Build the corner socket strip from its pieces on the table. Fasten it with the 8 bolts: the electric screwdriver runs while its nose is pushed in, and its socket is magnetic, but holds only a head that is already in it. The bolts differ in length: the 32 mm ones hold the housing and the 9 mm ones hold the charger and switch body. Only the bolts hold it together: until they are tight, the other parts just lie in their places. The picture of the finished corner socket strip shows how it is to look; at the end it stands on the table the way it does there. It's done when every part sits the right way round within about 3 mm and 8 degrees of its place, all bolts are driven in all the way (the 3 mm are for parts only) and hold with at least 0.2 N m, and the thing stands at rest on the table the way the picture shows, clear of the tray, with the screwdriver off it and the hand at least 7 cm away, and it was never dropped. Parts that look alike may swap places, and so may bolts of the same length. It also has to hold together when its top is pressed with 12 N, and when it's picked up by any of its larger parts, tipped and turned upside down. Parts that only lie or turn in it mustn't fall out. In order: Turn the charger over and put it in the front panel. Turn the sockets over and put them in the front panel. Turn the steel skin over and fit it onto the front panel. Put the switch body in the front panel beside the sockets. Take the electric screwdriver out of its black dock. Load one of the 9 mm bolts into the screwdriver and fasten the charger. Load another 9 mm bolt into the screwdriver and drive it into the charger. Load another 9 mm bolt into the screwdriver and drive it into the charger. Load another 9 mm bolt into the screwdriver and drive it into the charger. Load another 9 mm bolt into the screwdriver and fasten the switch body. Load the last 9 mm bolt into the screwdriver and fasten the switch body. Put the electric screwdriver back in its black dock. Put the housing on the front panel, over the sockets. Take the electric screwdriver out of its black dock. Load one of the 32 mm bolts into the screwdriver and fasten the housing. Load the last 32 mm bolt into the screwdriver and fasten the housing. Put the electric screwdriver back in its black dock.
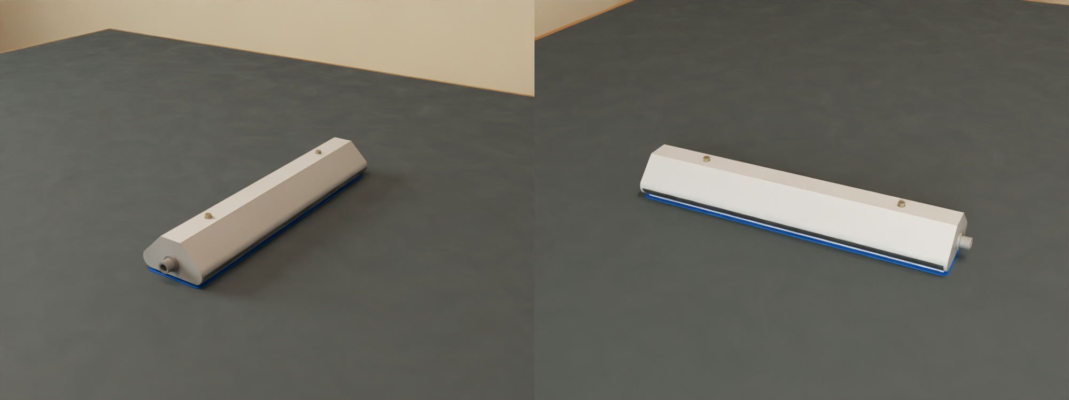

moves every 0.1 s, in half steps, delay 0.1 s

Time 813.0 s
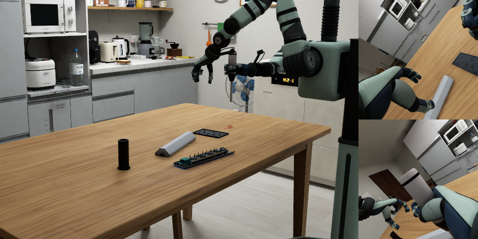C513 R554557757436499423423501564000t513540601i518543603m504531598r490537599e642538827 L527567735500600500577500436056t513494604i520427605m506427605r491466555e597475710

Ri498476484 B499482501
Rr501498500 B499489500
hold
hold
Rr501496498
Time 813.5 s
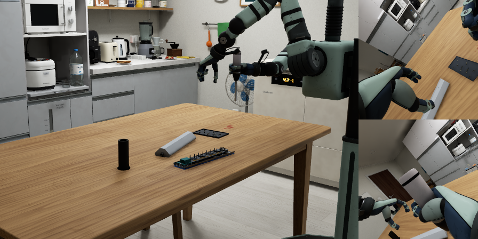C513 R559557762436499423423501564000t513540601i518543603m504531598r490538600e648538833 L532567740500600499577500436056t513494604i520427605m506427605r491466555e603475716

hold
hold
Rt507524487
Rr500498499
hold
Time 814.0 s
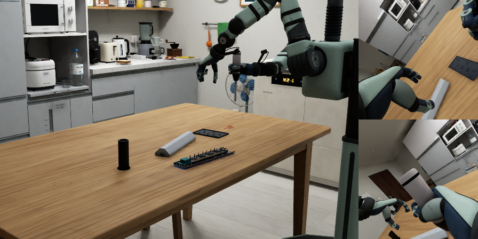C513 R558557761436500423423501564000t513539601i518543603m504531598r490537600e648538833 L532567739500600500577500436056t513494604i520427605m506427605r491466555e603475715

Rt507524486
hold
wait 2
Lt500502500i499497500m499504499
Rm500496498 Lt500507501i497492501m499518492
Lt500512500i495488500m499533474
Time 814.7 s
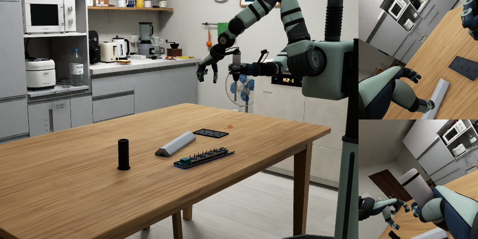C513 R558557761436500423423501564000t513539601i518543603m504531598r490537600e648538833 L531567739500600500577500436056t513495605i520425605m505429604r491466555e603475715

Lt500513498i494488498m500531467
Rm501496497 Lt500509498m501518467
hold
hold
Rm500497497
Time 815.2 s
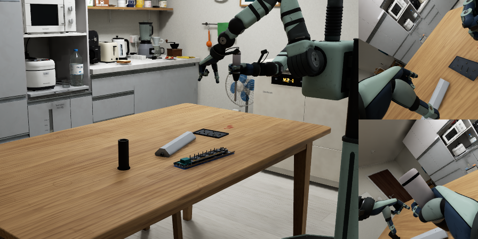C513 R558557761436500423423501564000t513539601i518543603m505531598r490537600e648538833 L531567739500600500577500436059t513510603i513413605m505464564r491466555e603475715

Lm500500499
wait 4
Lt500495501i500501500
R509498508 L502490505t500492501i500505501
R520500521 L499482513t500490497i500508497
R531500535 L499504527t500488491i500508492
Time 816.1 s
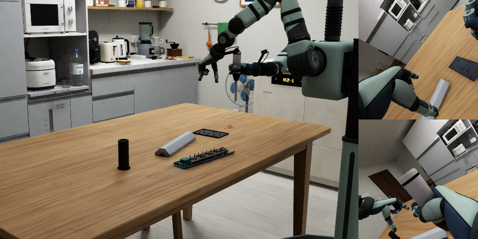C513 R559557762436500423423501564000t513540601i518543603m504531598r490537600e648538833 L531566740500600500577500436051t513504604i513419606m505464562r491466555e603475716

R538500547503500499500 L497540542t500489488i500507489
R541500557 L494566552t500490489i500506488
R544500564 L495576554t500491493i500508492
R551498565 L496580553t500490497i500509496
R556498564503500499500 L498580552t501491499i501510499e451546539
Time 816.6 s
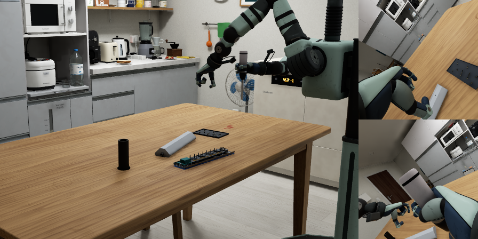C513 R568557775436500423423501564000t513540601i518543603m504531598r490537600e663537841 L529578751500600499577499436030t513489592i513431593m505464562r491466555e597481724

R553500564 L499580550t501490500i501510500
R551500565504500500500 L498580549t501492500i501511500
R550500567 L495582550i501510500
R551498568 L495582550t501496500i501505500e452564528
R547498559r501497499 L495578545t500495500i500504500
